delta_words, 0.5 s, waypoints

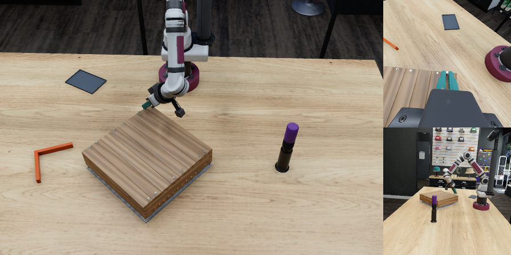R -169 956 974, -48 76 44, 68 0 73, 6. Camera 1080, -1 74 67, 100 1 0

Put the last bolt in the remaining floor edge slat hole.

R down 4 near 1 close 6
